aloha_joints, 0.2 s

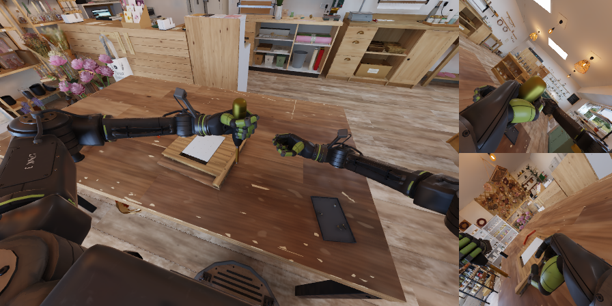R joints 81 32 -111 66 19 52 145, 531 -16 134, -52 85 -12, 85 52 0, 5, tips 17 33 106, 18 62 108, 6 44 74, -10 40 66, -21 39 60. L joints 88 57 -101 107 24 43 145, 401 49 297, -57 -81 8, -81 56 -17, 0, tips 37 -65 102, 20 -35 72, 5 -33 72, -8 -29 69, -21 -28 67. Torso joints 327. Base. Head 17 47. Camera 100 24 535, 65 20 -73, 29 -96 0
[1.538, 0.987, -1.769, 1.868, 0.413, 0.747, 2.531, 0.00, 0.037, -0.065, 0.102, 0.020, -0.035, 0.072, 0.005, -0.033, 0.072, -0.008, -0.029, 0.069, -0.021, -0.028, 0.067, 1.416, 0.558, -1.941, 1.158, 0.334, 0.901, 2.537, 0.05, 0.017, 0.033, 0.106, 0.018, 0.062, 0.108, 0.006, 0.044, 0.074, -0.010, 0.040, 0.066, -0.021, 0.039, 0.060, 0.327, 0.000, 0.000, 0.000, 0.294, 0.816]

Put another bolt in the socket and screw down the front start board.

[1.471, 1.032, -1.780, 1.801, 0.396, 0.820, 2.479, 0.00, 0.034, -0.072, 0.098, 0.022, -0.043, 0.055, 0.005, -0.044, 0.055, -0.010, -0.043, 0.051, -0.022, -0.039, 0.047, 1.414, 0.559, -1.938, 1.161, 0.335, 0.893, 2.532, 0.05, 0.017, 0.033, 0.106, 0.018, 0.061, 0.108, 0.007, 0.044, 0.074, -0.010, 0.040, 0.066, -0.021, 0.039, 0.060, 0.327, 0.000, 0.000, 0.000, 0.292, 0.816]
